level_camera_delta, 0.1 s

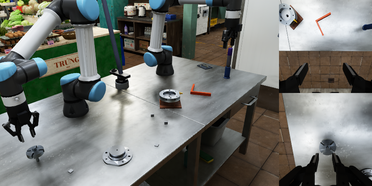R -482 526 750, 1 100 2, 71 -2 71, 36. L 499 332 1282, 0 100 0, 71 0 71, 85. Camera 673, -2 43 90, 100 4 0

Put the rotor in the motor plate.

R496515499499500501501 L500500500500500500500
